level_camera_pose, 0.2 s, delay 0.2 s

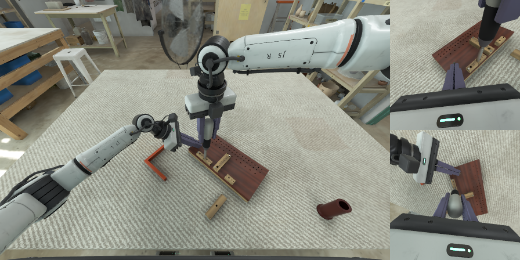R 42 368 303, 0 100 0, 94 0 34, 34. L 14 507 370, 74 66 13, 17 0 -98, 2. Base. Head 0 48. Camera 556, 0 74 67, 100 0 0
R510592326500600500594500534034 L503627342574566513517500402002 B500500500 E500500

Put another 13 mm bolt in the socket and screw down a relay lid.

R511593326500600500594500534000 L503627342573567513517500402000
